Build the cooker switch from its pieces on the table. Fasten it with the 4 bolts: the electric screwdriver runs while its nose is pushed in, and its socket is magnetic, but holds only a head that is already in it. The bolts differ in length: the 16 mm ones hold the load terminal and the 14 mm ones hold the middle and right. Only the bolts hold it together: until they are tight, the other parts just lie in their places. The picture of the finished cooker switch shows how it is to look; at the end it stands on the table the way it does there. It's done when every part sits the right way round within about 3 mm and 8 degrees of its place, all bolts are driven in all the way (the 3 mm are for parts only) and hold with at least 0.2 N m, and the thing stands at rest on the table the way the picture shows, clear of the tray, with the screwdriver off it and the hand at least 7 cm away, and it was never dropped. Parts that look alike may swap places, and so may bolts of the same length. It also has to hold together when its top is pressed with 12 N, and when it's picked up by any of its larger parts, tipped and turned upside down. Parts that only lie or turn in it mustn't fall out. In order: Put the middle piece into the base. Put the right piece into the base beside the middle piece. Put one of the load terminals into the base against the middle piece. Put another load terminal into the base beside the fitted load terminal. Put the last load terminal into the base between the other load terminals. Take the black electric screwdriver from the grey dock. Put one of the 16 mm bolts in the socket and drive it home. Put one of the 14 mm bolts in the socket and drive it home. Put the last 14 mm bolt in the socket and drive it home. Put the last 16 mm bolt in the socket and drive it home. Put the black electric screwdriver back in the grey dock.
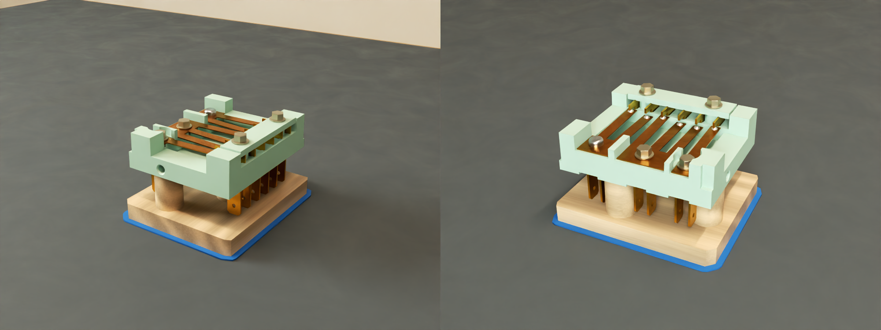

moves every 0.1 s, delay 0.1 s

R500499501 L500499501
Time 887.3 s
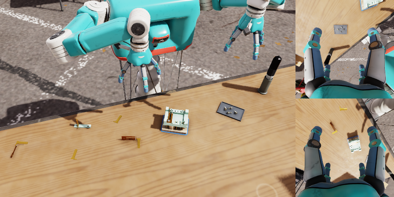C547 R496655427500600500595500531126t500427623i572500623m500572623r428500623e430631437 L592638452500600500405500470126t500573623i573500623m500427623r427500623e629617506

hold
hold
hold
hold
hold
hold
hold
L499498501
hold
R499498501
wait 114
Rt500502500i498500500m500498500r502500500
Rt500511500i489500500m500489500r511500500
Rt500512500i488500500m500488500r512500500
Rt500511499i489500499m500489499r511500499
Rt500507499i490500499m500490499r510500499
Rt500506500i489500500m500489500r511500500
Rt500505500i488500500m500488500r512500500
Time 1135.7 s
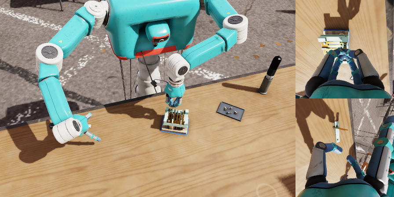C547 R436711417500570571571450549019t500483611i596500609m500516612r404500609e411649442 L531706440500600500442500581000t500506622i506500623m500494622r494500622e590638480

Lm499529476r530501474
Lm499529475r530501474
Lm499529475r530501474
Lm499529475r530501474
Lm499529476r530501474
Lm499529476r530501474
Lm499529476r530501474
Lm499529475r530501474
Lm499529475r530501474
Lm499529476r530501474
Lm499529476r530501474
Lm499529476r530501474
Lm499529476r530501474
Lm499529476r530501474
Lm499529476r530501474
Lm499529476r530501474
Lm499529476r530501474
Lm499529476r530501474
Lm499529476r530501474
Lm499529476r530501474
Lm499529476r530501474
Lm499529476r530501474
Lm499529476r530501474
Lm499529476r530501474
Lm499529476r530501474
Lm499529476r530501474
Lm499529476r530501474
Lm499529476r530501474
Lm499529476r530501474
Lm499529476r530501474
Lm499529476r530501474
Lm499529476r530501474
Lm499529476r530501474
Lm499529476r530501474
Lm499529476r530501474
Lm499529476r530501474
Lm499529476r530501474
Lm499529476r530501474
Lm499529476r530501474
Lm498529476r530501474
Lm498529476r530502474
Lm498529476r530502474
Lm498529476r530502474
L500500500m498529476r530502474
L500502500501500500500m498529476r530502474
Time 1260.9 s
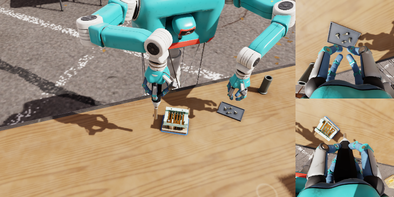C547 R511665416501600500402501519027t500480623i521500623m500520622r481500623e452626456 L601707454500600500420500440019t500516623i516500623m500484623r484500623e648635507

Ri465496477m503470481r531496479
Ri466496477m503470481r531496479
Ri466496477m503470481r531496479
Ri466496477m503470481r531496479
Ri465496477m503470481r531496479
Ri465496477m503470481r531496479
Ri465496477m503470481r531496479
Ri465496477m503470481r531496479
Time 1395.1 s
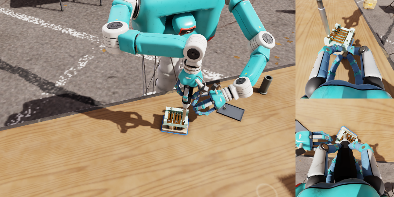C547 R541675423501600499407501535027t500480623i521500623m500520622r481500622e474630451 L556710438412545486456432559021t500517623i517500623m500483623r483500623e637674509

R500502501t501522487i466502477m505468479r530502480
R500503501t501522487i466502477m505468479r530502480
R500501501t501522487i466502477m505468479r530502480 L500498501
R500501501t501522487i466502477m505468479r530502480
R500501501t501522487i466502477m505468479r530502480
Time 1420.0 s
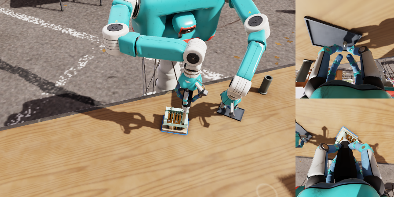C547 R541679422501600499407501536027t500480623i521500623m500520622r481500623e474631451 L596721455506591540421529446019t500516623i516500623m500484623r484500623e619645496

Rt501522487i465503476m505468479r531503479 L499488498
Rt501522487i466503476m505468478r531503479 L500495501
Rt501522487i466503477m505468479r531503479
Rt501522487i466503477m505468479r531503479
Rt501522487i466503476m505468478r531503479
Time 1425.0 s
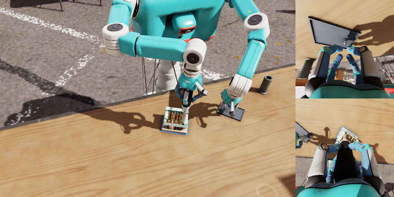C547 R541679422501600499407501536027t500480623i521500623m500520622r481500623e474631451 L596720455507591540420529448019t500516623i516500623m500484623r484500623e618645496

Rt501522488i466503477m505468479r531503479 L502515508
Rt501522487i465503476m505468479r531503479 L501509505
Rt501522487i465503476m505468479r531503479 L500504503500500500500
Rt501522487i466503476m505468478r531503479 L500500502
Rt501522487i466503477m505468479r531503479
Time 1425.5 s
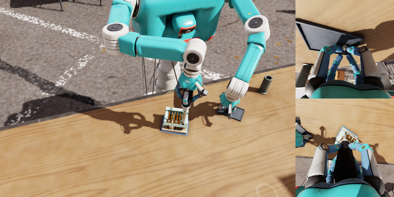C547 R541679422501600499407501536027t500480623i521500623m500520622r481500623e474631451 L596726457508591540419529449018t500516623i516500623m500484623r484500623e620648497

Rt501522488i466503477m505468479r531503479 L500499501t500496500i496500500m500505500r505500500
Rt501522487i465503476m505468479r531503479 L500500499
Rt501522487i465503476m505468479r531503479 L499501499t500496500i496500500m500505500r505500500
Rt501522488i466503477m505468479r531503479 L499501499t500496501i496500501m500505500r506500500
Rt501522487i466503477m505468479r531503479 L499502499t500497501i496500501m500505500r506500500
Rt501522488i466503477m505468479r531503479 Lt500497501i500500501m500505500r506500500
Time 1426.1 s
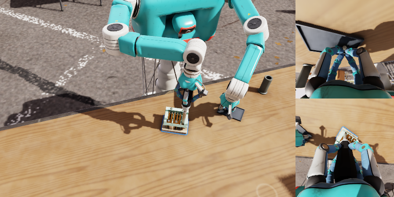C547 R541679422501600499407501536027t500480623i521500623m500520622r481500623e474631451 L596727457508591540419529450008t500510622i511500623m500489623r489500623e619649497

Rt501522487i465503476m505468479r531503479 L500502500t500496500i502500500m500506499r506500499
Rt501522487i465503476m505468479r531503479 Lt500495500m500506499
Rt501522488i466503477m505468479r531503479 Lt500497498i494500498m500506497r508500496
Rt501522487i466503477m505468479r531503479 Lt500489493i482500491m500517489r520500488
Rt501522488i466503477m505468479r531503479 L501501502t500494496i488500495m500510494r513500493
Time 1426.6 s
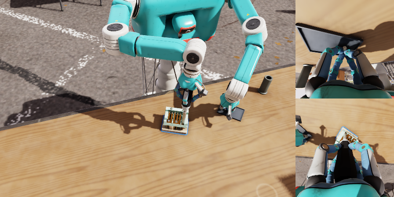C547 R541679422501600499407501536027t500480623i521500623m500520622r481500623e474631451 L596727456507591540419529449000t500506624i511500623m500493624r492500625e618649496

Rt501522487i465503476m505468479r531503479 L501498502i489500495m500510494r513500493
Rt501522487i465503476m505468479r531503479 L500496502t500493496i489500494m500511493r514500492
Rt501522488i466503477m505468479r531503479 L500493502t500492496i487500494m500513493r516500491
Rt501522487i466503477m505468479r531503479 L499488502t500491495i486500492m500514492r517500490
Rt501522488i466503477m505468479r531503479 L499484501t500490494i485500491m500515491r518500489
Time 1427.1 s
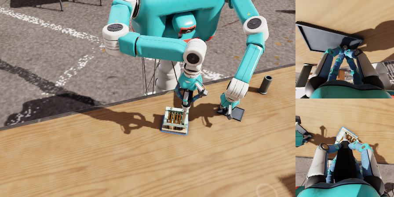C547 R541679422501600499407501535027t500480623i521500623m500520622r481500623e474631451 L596726456508591540419529450000t500506623i508500623m500494623r493500624e619648496

Rt501522487i465503476m505468479r531503479 L499485501i484500490m500516490r519500488
Rt501522487i465503476m505468479r531503479 L500491501t500489493i483500489m500518488r521500487
Rt501522488i466503477m505468479r531503479 Lt500488492i482500488m500519487r522500485
Rt501522487i466503477m505468479r531503479 Lt500487492i481500487m500520486r523500485
Rt501522488i466503477m505468479r531503479 Lt500486491i479500486m500521485r524500483
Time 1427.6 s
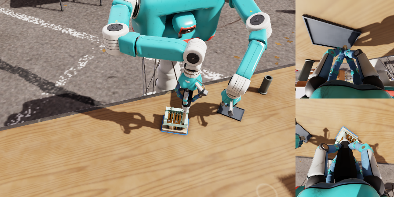C547 R541679422501600499407501535027t500480623i521500623m500520622r481500623e474631451 L596721457508591540419529449000t500505623i507500623m500495623r494500624e621645496

Rt501522487i465503476m505468479r531503479 Li479500485m500522484r525500482
Rt501522487i465503476m505468479r531503479 Lt500485490i477500484m500523483r526500481
Rt501522488i466503477m505468479r531503479 Lt500484489i476500483m500524482r527500480
Rt501522487i466503477m505468479r531503479 Li475500482m500525481r528500479
Rt501522488i466503477m505468479r531503479 Lt500483488i475500481m500526480r529500478
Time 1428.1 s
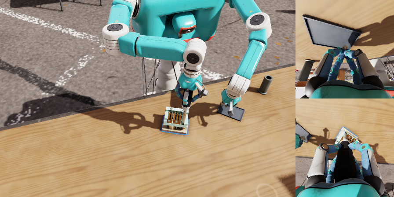C547 R541679422501600499407501536027t500480623i521500623m500520622r481500623e474631451 L596721457508591540419529449000t500505622i507500623m500495623r494500624e620645496

Rt501522487i465503476m505468479r531503479 Lt500482487i474500479m500527478r530500476
Rt501522487i465503476m505468479r531503479 Lt500481486i473500478r531500475
Rt501522488i466503477m505468479r531503479 Li472500477m500528476r531500474
Rt501522487i466503477m505468479r531503479 Lt500480485i471500476m500529475r532500472
Rt501522488i466503477m505468479r531503479 Lt500479484i470500475m500530474r533500471
Rt501522487i465503476m505468479r531503479 Li469500474m500531473r534500470
Rt501522487i465503476m505468479r531503479 Lt500478483i469500473
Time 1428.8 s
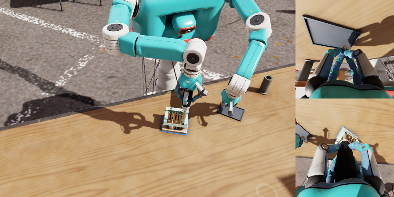C547 R541679422501600499407501536027t500480623i521500623m500520622r481500623e474631451 L596721457508591540419529449000t500505622i507500623m500495622r494500624e620645496

Rt501522488i466503477m505468479r531503479
Rt501522487i466503477m505468479r531503479
Rt501522488i466503477m505468479r531503479
Rt501522487i465503476m505468479r531503479
Rt501522487i465503476m505468479r531503479
Rt501522488i466503477m505468479r531503479
Rt501522488i466503477m505468479r531503479
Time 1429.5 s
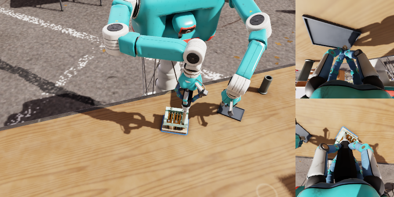C547 R541679422501600499407501536027t500480623i521500623m500520622r481500623e474631451 L596721457508591540419529449000t500505622i507500622m500495622r494500624e620645496

Rt501522488i466503477m505468479r531503479
Rt501522487i465503476m505468479r531503479
Rt501522487i465503476m505468479r531503479
Rt501522487i466503476m505468479r531503479
Rt501522487i466503477m505468479r531503479
Rt501522488i466503477m505468479r531503479
Rt501522487i465503476m505468479r531503479
Rt501522487i465503476m505468479r531503479
Rt501522487i466503476m505468479r531503479
Rt501522487i466503477m505468479r531503479
Rt501522488i466503477m505468479r531503479
Rt501522487i465503476m505468479r531503479
Rt501522487i465503476m505468479r531503479
Rt501522487i466503476m505468479r531503479
Rt501522487i466503477m504468479r531503479
Rt501522488i466503477m504468479r531503479
Rt501522487i465503476m504468479r531503479
Rt501522487i465503476m504468479r531503479
Rt501522487i466503476m504468479r531503479
Rt501522487i466503477m504468479r531503479
Rt501522488i466503477m504468479r531503479
Rt501522487i465503476m504468479r531503479
Rt501522487i465503476m504468479r531503479
Rt501522487i466503476m504468479r531503479
Rt501522487i466503477m504468479r531503479
Rt501522488i466503477m504468479r531503479
Rt501522487i465503476m504468479r531503479
Rt501522487i465503476m504468479r531503479 L499498501500501501500
R501493502t501522487i466503476m504468479r531503479 L497496500498503504500
R502488504501500498500t501522487i466503477m504468479r531503479 L494495498496505508500
R504481511502500494500t501522488i466503477m504468479r531503479 L489492495493509515500
R506475518503500489500t501522487i465503476m504468479r531503479 L484490493489513521500e523492505
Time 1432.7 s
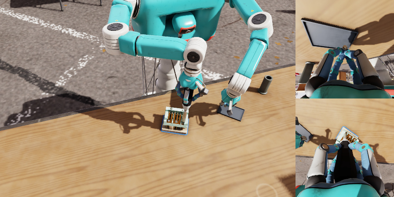C547 R542677423502600499407502535027t500480623i521500623m500520622r481500623e474631451 L594720456504593537415522452000t500505622i507500622m500495622r494500624e623644497

R510472525505500485500t501522487i465503476m504468479r531503479 L481487492485517525500
R512472528506500483500t501522487i465503476m504468479r531503479 L478486491481520527500
R512479524505500485500t501522488i466503477m504468479r531503479 L476486490477521527500
R509488519504500489500t501522487i466503477m504468479r531503479 L476487489474520526500
R506496512502500494500t501522487i466503477m504468479r531503479 L477487488472519524500
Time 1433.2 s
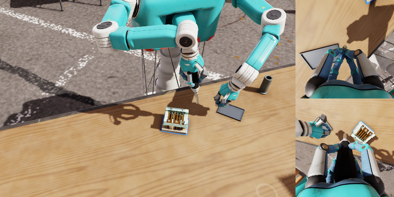C547 R548665435527596508410523536027t500480623i521500623m500520622r481500623e466630452 L583714450468594512406470485000t500505622i506500622m500495622r494500624e638642502

R503500506501500497500t501522487i466503476m504468479r531503479 L477488489471518521500
Rt501522488i466503477m504468479r531503479 L478489491472515517500
Rt501522488i466503477m504468479r531503479 L481490493475512514500
R500497501t501522488i466503477m504468479r531503479 L486491495481508510500
Rt501522488i466503477m504468479r531503479 L492494497487505506500
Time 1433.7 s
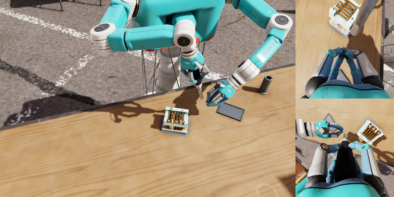C547 R550665438533594510411527537027t500480623i521500623m500520622r481500623e464632452 L570708443436575483426444537000t500505622i506500622m500495622r494500624e648653508

Rt501522488i466503477m504468479r531503479
R499498501t501522487i466503476m504468479r531503479
Rt501522487i466503476m504468479r531503479 L499498501
Rt501522487i466503477m504468479r531503479
Rt501522487i466503477m504468479r531503479
Rt501522487i466503477m504468479r531503479 L500498501499500500500
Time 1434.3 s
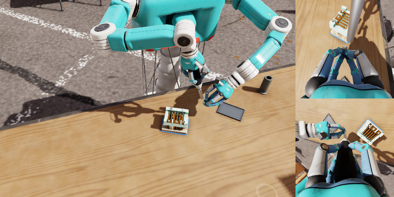C547 R550665438533594510411527537027t500480623i521500623m500520622r481500623e465632452 L567707442431569478430445546000t500505622i506500622m500495622r494500624e649656510

Rt501522487i466503477m504468479r531503479
Rt501522487i466503477m504468479r531503479 L500499501500500500500
Rt501522487i466503477m504468479r531503479
Rt501522487i466503477m504468479r531503479
Rt501522488i466503477m504468479r531503479
Rt501522488i466503477m504468479r531503479
Rt501522487i466503477m504468479r531503479
Rt501522487i466503477m504468479r531503479
Rt501522487i466503477m504468479r531503479
Rt501522487i466503477m504468479r531503479
Rt501522488i466503477m504468479r531503479
Rt501522488i466503477m504468479r531503479
Rt501522487i466503477m504468479r531503479
Rt501522487i466503477m504468479r531503479
Rt501522487i466503477m504468479r531503479
Rt501522488i466503477m504468479r531503479
Rt501522488i466503477m504468479r531503479
Rt501522487i466503477m504468479r531503479
Rt501522487i466503477m504468479r531503479
Rt501522487i466503477m504468479r531503479
Rt501522488i466503477m504468479r531503479
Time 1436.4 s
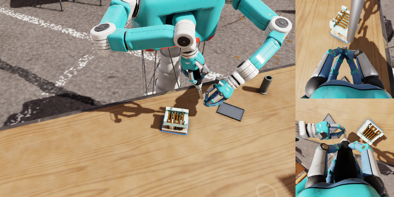C547 R550665438533594510411527537027t500480623i521500623m500520622r481500623e464632452 L567707442431569477430445546000t500505622i506500622m500495622r494500624e649656510

Rt501522488i466503477m504468479r531503479
Rt501522487i466503477m504468479r531503479
Rt501522487i466503477m504468479r531503479
Rt501522487i466503477m504468479r531503479
Rt501522488i466503477m504468479r531503479
Rt501522488i466503477m504468479r531503479
Rt501522487i466503477m504468479r531503479
Rt501522487i466503477m504468479r531503479
Rt501522487i466503477m504468479r531503479
Rt501522488i466503477m504468479r531503479
Rt501522488i466503477m504468479r531503479
Rt501522487i466503477m504468479r531503479
Rt501522487i466503477m504468479r531503479
Rt501522487i466503477m504468479r531503479
Rt501522488i466503477m504468479r531503479
Rt501522488i466503477m504468479r531503479
Rt501522487i466503477m504468479r531503479
Rt501522487i466503477m504468479r531503479
Rt501522487i466503477m504468479r531503479
Rt501522488i466503477m504468479r531503479
Rt501522488i466503477m504468479r531503479
Rt501522488i466503477m504468479r531503479
Rt501522487i466503477m504468479r531503479
Rt501522487i466503477m504468479r531503479
Rt501522487i466503477m504468479r531503479
Rt501522488i466503477m504468479r531503479
Rt501522488i466503477m504468479r531503479
Rt501522487i466503477m504468479r531503479
Rt501522487i466503477m504468479r531503479
R500498501t501522487i466503477m504468479r531503479
R501500500t501522488i466503477m504468479r531503479
R503503499t501522488i466503477m504468479r531503479
R504506498t501522487i466503477m504468479r531503479
R504507498t501522487i466503477m504468479r531503479
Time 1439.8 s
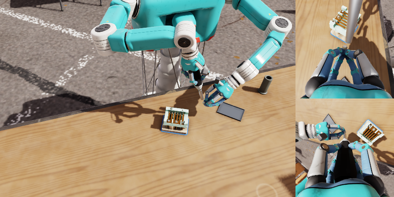C547 R550666438533594510411527537027t500480623i521500623m500520622r481500623e465632452 L567707442431569477430445546000t500505622i506500622m500495622r494500624e649656510

R502504499t501522487i466503477m504468479r531503479
R501501500t501522488i466503477m504468479r531503479 L500497502
R500500501t501522488i466503477m504468479r531503479
R500500501t501522487i466503477m504468479r531503479
R500499501t501522487i466503477m504468479r531503479
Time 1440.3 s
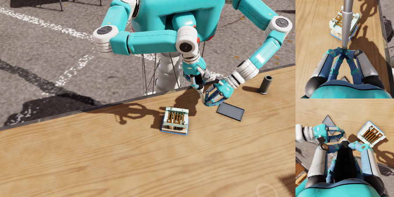C547 R552669437533594510411527537027t500480623i521500623m500520622r481500623e466634452 L568707442431569477430445546000t500505622i506500622m500495622r494500624e649656510

R500499502498494500500t501522487i466503477m504468479r531503479
R500499502493481498500t501522488i466503477m504468479r531503479
R500499501489470496500t501522488i466503477m504467479r531503479
R499499501488466496500t501522488i466503477m504467479r531503479
R499499501489465496500t501522487i466503477m504467479r531503479
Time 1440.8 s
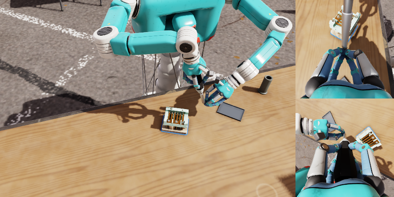C547 R552670437533594510407531518027t500480623i521500623m500520622r481500623e466635451 L568707442431569478430445546000t500505622i506500622m500495622r494500624e649656510

R500499502489465496500t501522487i466503477m504468479r531503479
R500499501488466496500t501522488i466503477m504468479r531503479
R500499501488465496500t501522488i466503477m504468479r531503479
R499499501492476497500t501522488i466503477m504468479r531503479
R499499501501503500500t501522488i466503477m504468479r531503479
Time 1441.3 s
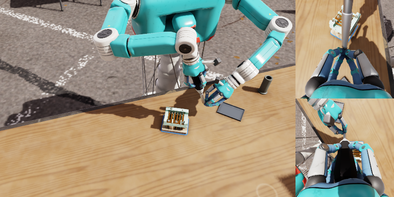C547 R552670436534594511424534445027t500480623i521500623m500520622r481500623e467637451 L568707442431569477430445546000t500505622i506500622m500495622r494500624e649656510

R500498502508526503500t501522488i466503477m504468479r531503479
R501498502511534504500t501522488i466503477m504467479r531503479
R500499502512535504500t501522488i466503477m504467479r531503479
R500499502512535504500t501522487i466503477m504468479r531503479
R500498502511535504500t501522487i466503477m504468478r531503479
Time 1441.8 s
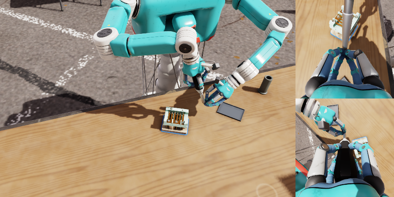C547 R552670437534594511408535482027t500480623i521500623m500520622r481500622e466637451 L568707442431569478430445546000t500505622i506500622m500495622r494500624e649656510

R501498501511534504500t501522487i466503477m504467478r531503479
R501499501510529503500t501522488i466503477m504467479r531503479
R500499501506516502500t501522487i466503477m504468479r531503479
Rt501522488i466503477m504468479r531503480
Rt501522487i466503477m504467478r531503479
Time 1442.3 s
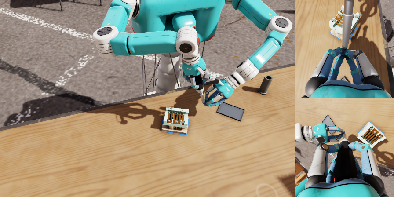C547 R552670437533594510411527537027t500480623i521500623m500520622r481500622e466635451 L568707442431569478430445546000t500505622i506500622m500495622r494500624e649656510

Rt501522487i466503477m504467478r531503479
Rt501522487i466503477m504467478r531503479
Rt501522487i466503477m504468478r531503479
Rt501522487i466503477m504468478r531503479
Rt501522487i466503477m504467478r531503479
Rt501522487i466503477m504467478r531503479
Rt501522487i466503477m504467478r531503479
R499496502t501522487i466503477m504468478r531503479
R498494502t501522487i466503477m504468478r531503479
R496491503t501522487i466503477m504467478r531503479
R495489503t501522487i466503477m504467478r531503479
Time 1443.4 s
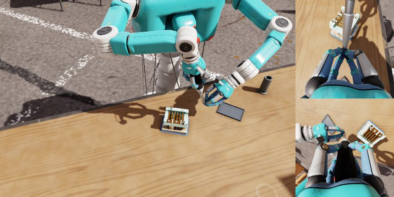C547 R551669437533594510411527537027t500480623i521500623m500520622r481500622e466635452 L567706442431569477430445546000t500505622i506500622m500495622r494500624e649656510

R496488503t501522487i466503477m504467478r531503479
R497490503t501522487i466503477m504467478r531503479
Rt501522487i466503477m504467478r531503479 L500500501
Rt501522487i466503477m504467478r531503479
Rt501522487i466503477m504467478r531503479
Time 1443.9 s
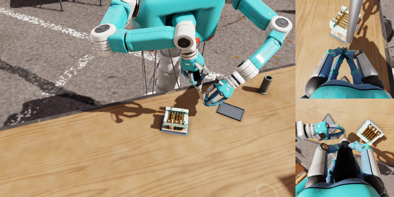C547 R550666438533594510411527537027t500480623i521500623m500520622r481500622e465633452 L568707442431569477430445546000t500505622i506500622m500495622r494500624e649656510

Rt501522487i466503477m504467478r531503479
Rt501522487i466503477m504467478r531503479
Rt501522487i466503477m504467478r531503479
Rt501522487i466503477m504467478r531503479
Rt501522487i466503477m504467478r531503479
R499497501t501522487i466503477m504467478r531503479
Rt501522487i466503477m504467478r531503479
Rt501522487i466503477m504467478r531503479
Rt501522487i466503477m504467478r531503479
Rt501522487i466503477m504467478r531503479
Rt501522487i466503477m504467478r531503479
Rt501522487i466503477m504467478r531503479
Rt501522487i466503477m504467478r531503479
Rt501522487i466503477m504467478r531503479
Rt501522487i466503477m504467478r531503479
Rt501522487i466503477m504467478r531503479
Rt501522487i466503477m504467478r531503479
Rt501522487i466503477m504467478r531503479
Rt501522487i466503477m504467478r531503479
Rt501522487i466503477m504467478r531503479
Rt501522487i466503477m504467478r531503479
Rt501522487i466503477m504467478r531503479
Rt501522487i466503477m504467478r531503479
Rt501522487i466503477m504467478r531503479
Rt501522487i466503477m504467478r531503479
Rt501522487i466503477m504467478r531503479
Rt501522487i466503477m504467478r531503479
Rt501522487i466503477m504467478r531503479
Rt501522487i466503477m504467478r531503479
Rt501522487i466503477m504467478r531503479
Rt501522487i466503477m504467478r531503479
Rt501522487i466503477m504467478r531503479
Rt501522487i466503477m504467478r531503479
Rt501522487i466503477m504467478r531503479
Rt501522487i466503477m504467478r531503479
Rt501522487i466503477m504467478r531503479
Rt501522487i466503477m504467478r531503479
Rt501522487i466503477m504467478r531503479
Rt501522487i466503477m504467478r531503479
Rt501522488i466503477m504467479r531503480
Rt501522488i466503477m504467479r531503480
Rt501522487i466503477m504467478r531503479
Rt501522487i466503477m504467478r531503479
Rt501522488i466503477m504467478r531503480
Rt501522488i466503477m504467478r531503480
Rt501522488i466503477m504467478r531503480
Rt501522487i466503477m504467478r531503479
Rt501522487i466503477m504467478r531503479
Rt501522487i466503477m504467478r531503479
Rt501522488i466503477m504467478r531503480
Rt501522488i466503477m504467478r531503480
Rt501522488i466503477m504467478r531503480
R501498501t501522487i466503477m504467478r531503479
R502500500t501522487i466503477m504467478r531503479
R504502499t501522487i466503477m504467478r531503479
R505504498t501522488i466503477m504467478r531503480
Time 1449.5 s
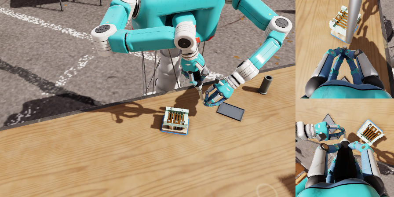C547 R550666438533594510411527537027t500480623i521500623m500520622r481500623e465633452 L568707442431569477430445546000t500505622i506500622m500495622r494500624e649656510

R504504498t501522488i466503477m504467478r531503480
R501502500t501522488i466503477m504467478r531503480 L500498501
R500500501t501522487i466503477m504467478r531503479
R500499501t501522488i466503477m504467478r531503480
R500499501t501522488i466503477m504467478r531503480
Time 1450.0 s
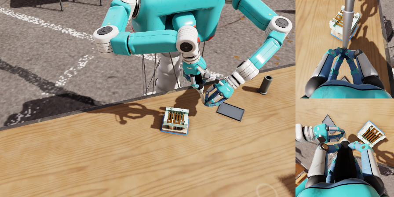C547 R552669437533594510411527537027t500480623i521500623m500520622r481500623e467634452 L568707442431569477430445546000t500505622i506500622m500495622r494500624e649656510

R500499501t501522488i466503477m504467478r531503480
R500499501497492499500t501522487i466503477m504467478r531503479
R499498501492478497500t501522487i466503477m504467478r531503479
R499498502489469496500t501522488i466503477m504467478r531503480
R499498501489466496500t501522488i466503477m504467478r531503480
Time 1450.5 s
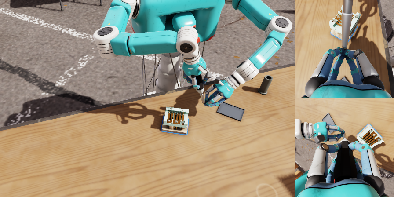C547 R552670437533594510407530522027t500480623i521500623m500520622r481500622e467635451 L568707442431569477430445546000t500505622i506500622m500495622r494500624e649656510

R500498501489465496500t501522488i466503477m504467478r531503480
R500498501488465496500t501522488i466503477m504467478r531503480
R500498501488465496500t501522488i466503477m504467478r531503480
R499498501488466496500t501522487i466503476m504467478r531503479
Rt501522487i466503476m504467478r531503479
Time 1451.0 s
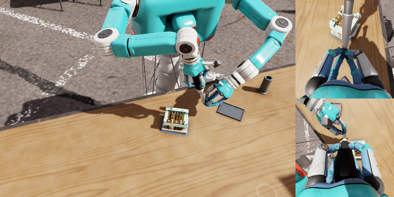C547 R552670437533594511418535454027t500480623i521500623m500520622r481500623e467637451 L568707442431569477430445546000t500505622i506500622m500495622r494500624e649656510

R499497501503509501500t501522488i466503477m504467478r531503480
R500497501510528503500t501522488i466503477m504467478r531503480
R500497501511534504500t501522488i466503477m504467478r531503480
R500498502511535504500t501522488i466503477m504467478r531503480
R500498502511535504500t501522488i466503477m504467478r531503480
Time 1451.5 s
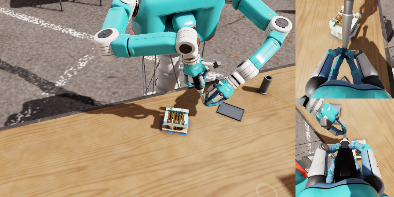C547 R552670437534594511414535464027t500480623i521500623m500520622r481500623e467637451 L568707442431569477430445546000t500505622i506500622m500495622r494500624e649656510

R500497502512535504500t501522488i466503477m504467478r531503480
R500497502512535504500t501522488i466503477m504467478r531503480
R500497502509527503500t501522488i466503477m504467478r531503480
R500497501504513501500t501522487i466503477m504467478r531503479 L500498501
Rt501522487i466503477m504467478r531503479
